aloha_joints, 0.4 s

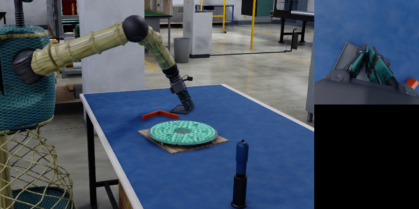R joints 117 29 45 97 -100 -59 -79, 875 -206 30, 40 -24 -88, -52 -85 0, 6. Torso joints 502. Base. Camera -30 -2162 646, 33 90 -27, 94 -35 0
[2.034, 0.515, 0.781, 1.695, -1.753, -1.036, -1.384, 0.06, 0.502, 0.000, 0.000, 0.000]

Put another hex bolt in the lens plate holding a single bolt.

[2.047, 0.517, 0.780, 1.699, -1.743, -1.039, -1.391, 0.06, 0.502, 0.000, 0.000, 0.000]
